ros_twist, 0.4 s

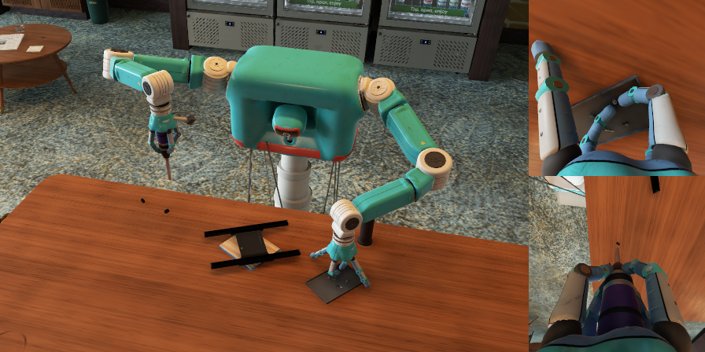R 360 -330 260, -2 0 -100, 78 -63 -2, 23, tips 0 -15 122, 18 0 122, 0 21 122, -18 0 122. L 481 245 5, 0 0 -100, -92 39 0, 11, tips 0 12 111, 93 0 111, 0 -12 111, -93 0 111. Base. Camera 1628 324 1156, -78 -21 -58, -27 96 1

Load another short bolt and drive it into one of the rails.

right_twist: {linear: {x: 0.000, y: 0.000, z: 0.000}, angular: {x: 0.00, y: 0.00, z: 0.00}}
right_gripper: {position: 0.007}
right_thumb: {thumb_x: 0.000, thumb_y: 0.000, thumb_z: 0.000}
right_index: {index_x: 0.000, index_y: 0.000, index_z: 0.000}
right_middle: {middle_x: 0.000, middle_y: 0.000, middle_z: 0.000}
right_ring: {ring_x: 0.000, ring_y: 0.000, ring_z: 0.000}
left_twist: {linear: {x: 0.001, y: 0.000, z: -0.004}, angular: {x: 0.00, y: 0.00, z: 0.00}}
left_gripper: {position: 0.011}
left_thumb: {thumb_x: 0.000, thumb_y: 0.000, thumb_z: 0.000}
left_index: {index_x: 0.004, index_y: 0.000, index_z: -0.004}
left_middle: {middle_x: 0.000, middle_y: 0.000, middle_z: 0.000}
left_ring: {ring_x: -0.006, ring_y: 0.000, ring_z: -0.004}
cmd_vel: {linear: {x: 0.000, y: 0.000}, angular: {z: 0.000}}
